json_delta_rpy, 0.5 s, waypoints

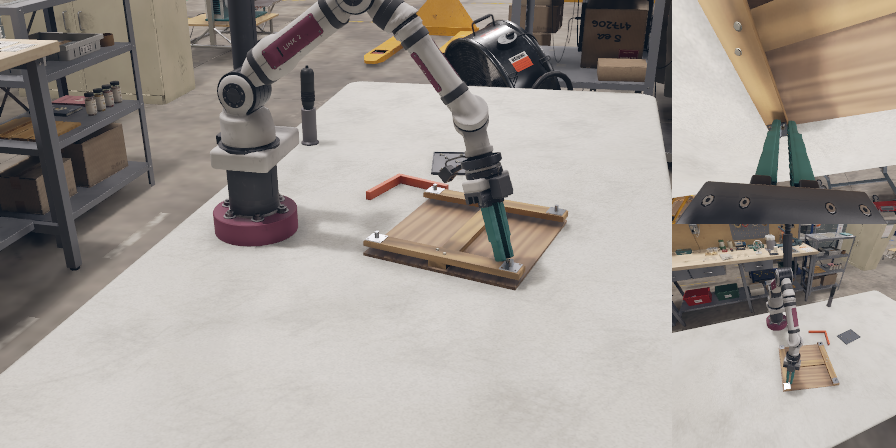R 505 -83 807, 30 -21 -93, 54 84 -1, 10. Camera 624 -1317 1419, -30 86 -41, 95 31 -4

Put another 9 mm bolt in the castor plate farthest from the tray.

{"arm": {"position": {"x": -1.6, "y": 15.6, "z": 33.4}, "rotation": {"roll": -1.7, "pitch": 1.2, "yaw": 4.6}, "grip": 0.18}}
